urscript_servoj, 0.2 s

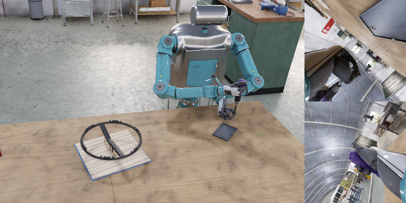R joints 58 19 -59 96 113 11 39, 575 78 340, 1 91 40, 100 -2 3, 0, tips 67 95 78, 21 30 76, 5 28 63. L joints 59 16 -87 101 -39 -77 -6, 580 30 134, 87 49 4, -49 86 11, 0, tips 18 -41 105, 19 -54 107, 7 -45 62. Torso joints 240. Base. Camera 1853 -821 1093, -82 24 -52, 25 97 5
servoj([1.0174, 0.3392, -1.0228, 1.6737, 1.9673, 0.1872, 0.6766]) # right
rq_move(255) # right
set_thumb([0.067, 0.095, 0.078]) # right
set_index([0.021, 0.030, 0.076]) # right
set_middle([0.005, 0.028, 0.063]) # right
servoj([1.0315, 0.2848, -1.5199, 1.7601, -0.6734, -1.3385, -0.0963]) # left
rq_move(255) # left
set_thumb([0.018, -0.041, 0.105]) # left
set_index([0.019, -0.054, 0.107]) # left
set_middle([0.007, -0.045, 0.062]) # left
set_torso([0.240])
set_base([0.000, 0.000, 0.0000])

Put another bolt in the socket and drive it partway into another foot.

servoj([1.0461, 0.3533, -1.0452, 1.6819, 2.0054, 0.2046, 0.6643]) # right
set_thumb([0.064, 0.095, 0.080]) # right
set_index([0.022, 0.031, 0.066]) # right
set_middle([0.006, 0.033, 0.057]) # right
servoj([1.0296, 0.2855, -1.5205, 1.7605, -0.6716, -1.3383, -0.0952]) # left
set_thumb([0.018, -0.044, 0.104]) # left
set_index([0.020, -0.050, 0.106]) # left
